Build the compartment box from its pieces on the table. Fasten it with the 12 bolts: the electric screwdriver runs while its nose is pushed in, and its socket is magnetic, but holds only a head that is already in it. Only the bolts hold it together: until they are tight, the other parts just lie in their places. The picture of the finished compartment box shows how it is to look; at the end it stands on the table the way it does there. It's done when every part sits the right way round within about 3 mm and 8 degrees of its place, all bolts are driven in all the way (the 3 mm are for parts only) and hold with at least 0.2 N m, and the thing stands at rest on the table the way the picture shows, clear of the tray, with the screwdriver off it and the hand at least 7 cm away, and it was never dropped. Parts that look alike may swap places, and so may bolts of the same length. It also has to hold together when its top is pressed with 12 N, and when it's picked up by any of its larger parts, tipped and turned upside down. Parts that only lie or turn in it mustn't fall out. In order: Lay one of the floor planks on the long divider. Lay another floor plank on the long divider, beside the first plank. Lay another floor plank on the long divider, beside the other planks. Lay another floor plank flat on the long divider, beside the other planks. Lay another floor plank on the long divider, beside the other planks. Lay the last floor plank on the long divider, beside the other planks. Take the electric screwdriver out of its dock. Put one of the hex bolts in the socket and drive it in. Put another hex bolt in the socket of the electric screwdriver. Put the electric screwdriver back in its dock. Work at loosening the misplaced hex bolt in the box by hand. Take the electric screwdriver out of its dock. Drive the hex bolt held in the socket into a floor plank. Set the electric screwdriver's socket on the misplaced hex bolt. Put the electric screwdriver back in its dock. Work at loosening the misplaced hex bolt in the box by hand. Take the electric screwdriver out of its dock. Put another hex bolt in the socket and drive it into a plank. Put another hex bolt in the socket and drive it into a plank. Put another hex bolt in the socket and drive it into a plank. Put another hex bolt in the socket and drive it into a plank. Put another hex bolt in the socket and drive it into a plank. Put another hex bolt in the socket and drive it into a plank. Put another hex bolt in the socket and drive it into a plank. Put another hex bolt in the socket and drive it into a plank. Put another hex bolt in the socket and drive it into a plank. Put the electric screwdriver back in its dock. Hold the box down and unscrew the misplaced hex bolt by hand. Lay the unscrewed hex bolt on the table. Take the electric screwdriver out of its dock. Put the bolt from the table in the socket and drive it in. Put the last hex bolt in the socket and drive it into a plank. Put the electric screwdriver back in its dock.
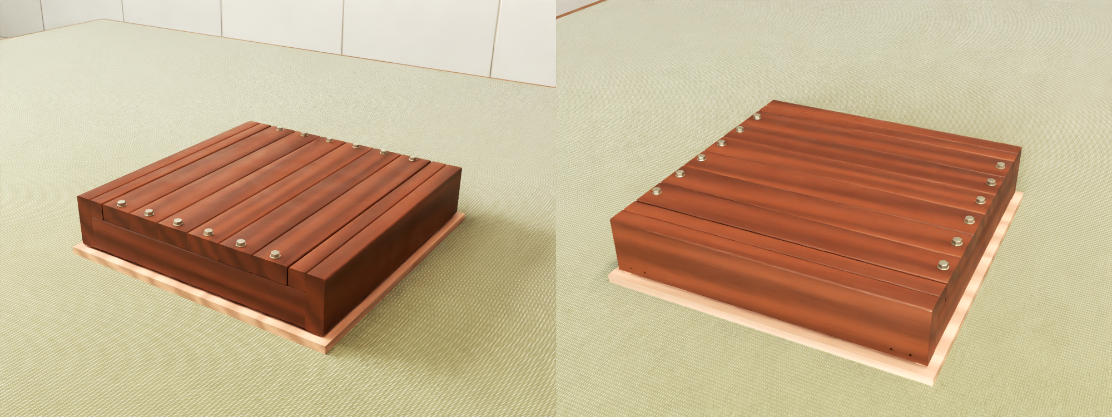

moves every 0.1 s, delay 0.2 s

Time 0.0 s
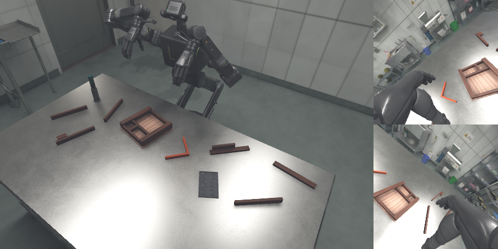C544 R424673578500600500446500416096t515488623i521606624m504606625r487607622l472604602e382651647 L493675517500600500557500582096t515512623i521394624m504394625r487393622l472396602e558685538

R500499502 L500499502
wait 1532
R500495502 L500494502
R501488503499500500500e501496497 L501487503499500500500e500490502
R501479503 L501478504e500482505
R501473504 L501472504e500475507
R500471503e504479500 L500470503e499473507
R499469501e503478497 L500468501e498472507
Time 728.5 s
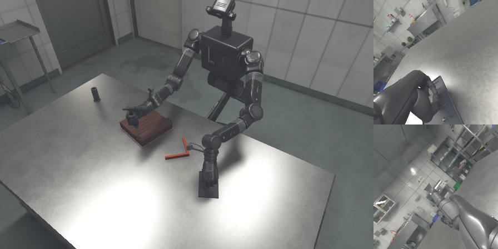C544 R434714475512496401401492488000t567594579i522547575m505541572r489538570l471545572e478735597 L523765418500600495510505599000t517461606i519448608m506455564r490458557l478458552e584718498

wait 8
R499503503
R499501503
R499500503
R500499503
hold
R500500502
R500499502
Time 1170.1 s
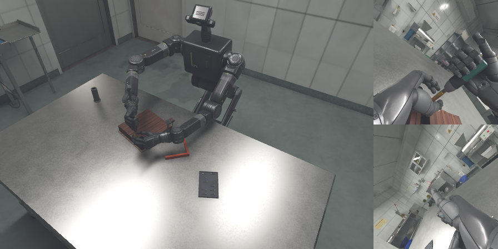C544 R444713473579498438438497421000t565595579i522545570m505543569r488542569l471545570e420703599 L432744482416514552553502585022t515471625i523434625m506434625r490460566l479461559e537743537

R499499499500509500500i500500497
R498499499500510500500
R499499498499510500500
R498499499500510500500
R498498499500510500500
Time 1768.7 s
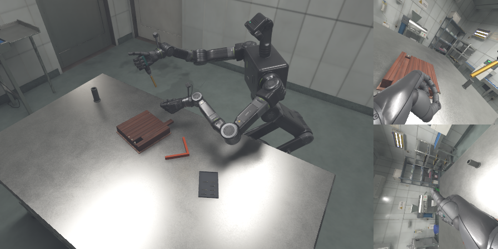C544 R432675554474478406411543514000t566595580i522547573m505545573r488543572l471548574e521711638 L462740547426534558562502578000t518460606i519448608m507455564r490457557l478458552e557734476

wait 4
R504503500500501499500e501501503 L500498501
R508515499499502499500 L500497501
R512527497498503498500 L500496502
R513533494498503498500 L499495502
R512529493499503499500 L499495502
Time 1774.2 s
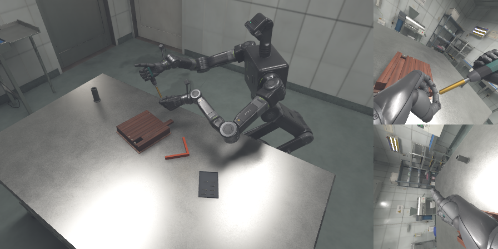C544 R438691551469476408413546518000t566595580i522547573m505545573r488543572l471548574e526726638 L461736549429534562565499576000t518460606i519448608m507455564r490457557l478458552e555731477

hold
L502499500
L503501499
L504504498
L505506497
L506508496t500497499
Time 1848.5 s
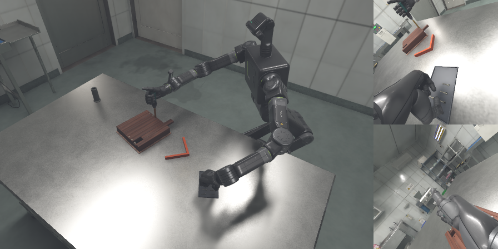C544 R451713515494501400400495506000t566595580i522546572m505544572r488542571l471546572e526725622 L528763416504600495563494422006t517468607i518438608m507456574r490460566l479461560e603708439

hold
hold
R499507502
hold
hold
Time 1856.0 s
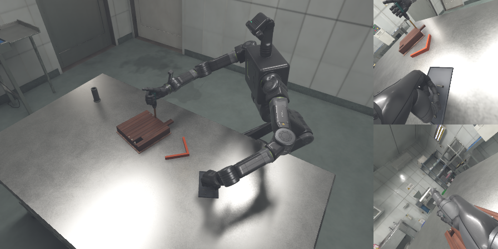C544 R451714515494501400400495506000t566594580i522546572m505544572r489542571l471546572e526726622 L530766418504600495562494422000t518461606i519448608m507456568r490460560l479461555e606708439

Lt500497498m500500497
Lm500499498r500499499l500499499
Ll500499499
Lr499499499
Lr499499499
hold
Lr500499500
hold
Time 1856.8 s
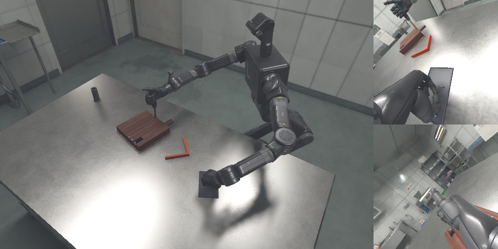C544 R451714515494501400400495506000t566594580i522546572m505544572r489542571l471546572e526726622 L530765418504600495562494422000t518461606i520449608m507455564r490458557l478459552e606707439

Lt500497499
hold
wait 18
Li501504497
hold
hold
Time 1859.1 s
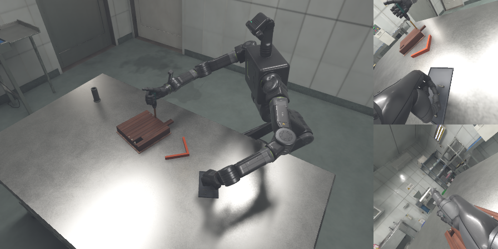C544 R451714515494501400400495506000t566594580i522546572m505544572r489542571l471546572e526726622 L530765418504600495562494422000t518461606i520449608m507455564r490457557l478459552e606707439

hold
R500507502 L500498501t501498499
R500501502 L500492501
R499492502 L500484502
R499481502 L499477504501500500500i500504497
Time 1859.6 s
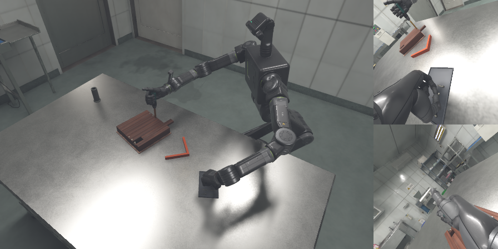C544 R451714515494501400400495506000t566594580i522546572m505544572r489542571l471546572e526726622 L530765418504600495562494422000t518461606i520449608m507455564r490457557l478459552e606707439

R501472502 L498474508502500499500
R504469502 L495473514505500497500
R506479502500500501500 L492475520507499496500
R506485501 L487482526510498494500
R507486500500500501500 L484486532512498493500
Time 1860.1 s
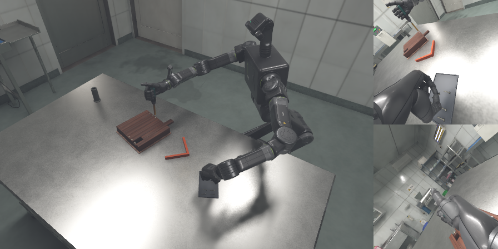C544 R450706515494500400400496506000t566595580i522546572m505544572r488542571l471546572e525722623 L529756420505600497562495421000t518462606i520449608m507455564r490457557l478459552e606705439

R509485500500499502500 L482488537513498492500
R512484500500499502500 L482488538514498492500
R514481501500499502500 L482489538515498492500
R515482500500499502500 L481491538515498491500
R516482499500499503500e499496502 L481492539514498491500e474506510
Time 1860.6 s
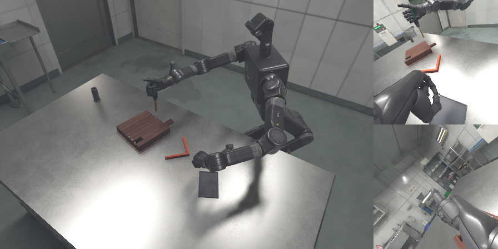C544 R454698515495499400400493505000t566595580i522546572m505544572r488541571l471546572e524721624 L520748438517596520565505424000t518462606i520449608m507455564r490457557l478459552e595709441

R517481499500499503500 L481492540514498492500
R519479499500499503500 L482491539514498492500
R519480499501498503500 L482491539514498492500
R520481499501498503500 L482491538514497492500
R520481500500499503500 L482491538514497492500
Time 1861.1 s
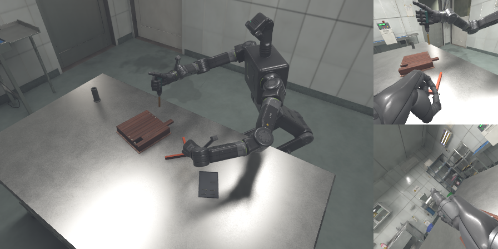C544 R461689515496498400401489504000t566595580i522546572m505544572r488541571l471546572e524721625 L511744456528586543568513428000t518462606i520449608m507455564r490457557l478459552e583713446

R520481500500499503500 L482491538515497492500
R520481500500499504500 L482490538515498492500
R520482500500498504500 L483490538514498492500
R521482500500498503500e498495501 L483490539514498492500
R519482501500499503500 L483492538514498492500e485509515
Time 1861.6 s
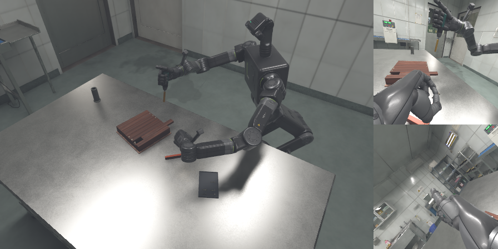C544 R472679514498498400401483502000t566595580i522546572m505544572r488541571l471546572e524720626 L500739478538565566574521436000t518462606i520449608m507455564r490457557l478459552e572718453

R519482500500499503500 L483491539514497492500
R519482500500499503500 L483491539514497492500
R520482500500498503500e499492500 L483491539514498491500
R519483500500498504500 L483491539515498491500
R518483500 L483490539515497492500
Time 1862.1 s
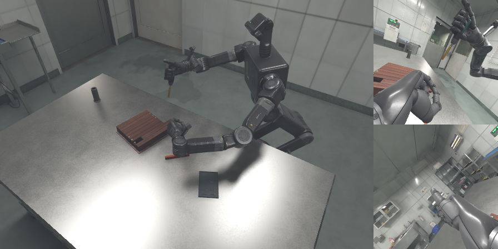C544 R482671514501498400402478500000t566595580i522546572m505544572r488541571l471546572e523719625 L491734498543540581580525445000t518462606i520449608m507455564r490457557l478459552e565724461

R516485500501499503500 L483492538514497492500
R514485500 L483490538513498492500
R513487500500499503500e498492500 L485491535512498493500
R513488501 L488493530511498494500e492513522
R511490501500499502500 L491495522509498495500
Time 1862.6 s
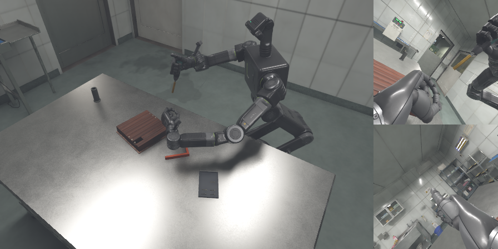C544 R489664513503498400404473498000t566595580i522546572m505544572r488541571l471546572e523716625 L482729516544514589585526454000t518462606i520449608m507455564r490457557l478459552e558730472

R509491500 L494497516506499496500
R507493500 L497497509
R507494500501500501500 L500498504501499500500
R505495501
hold
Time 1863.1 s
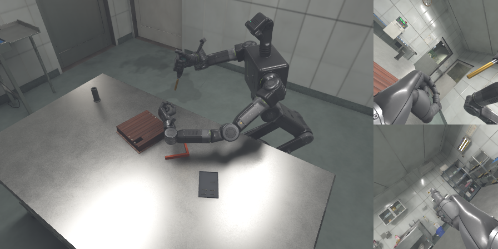C544 R495659513504497400404471497000t566595580i522546572m505544572r488541571l471546572e522713624 L476726528543496590588525460000t518462606i520449608m507455564r490457557l478459552e555734480

R501498502500500501500
R501499502
hold
Lt500498500
hold
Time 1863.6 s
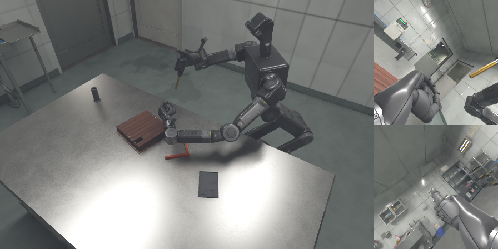C544 R495658513504497400405470497000t566595580i522546572m505544572r488541571l471546572e522713624 L476726528542495591588525460000t518462606i520449608m507455564r490457557l478459552e555734480

hold
hold
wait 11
Li501505496
hold
hold
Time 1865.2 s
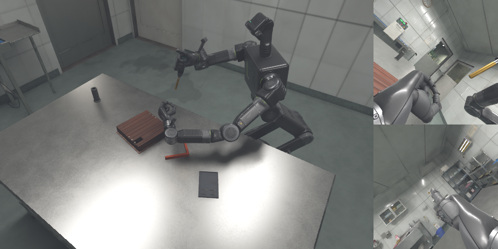C544 R495658513504497400405470497000t566595580i522546572m505544572r488541571l471546572e522713624 L476726528542495591588525460000t518461606i520449608m507455564r490457557l478459552e555734480

Lt500495497i500502499
hold
R497504502499503499500
R490515502497508498500 L501497502i500503499
R484525503495512497500 L502496502
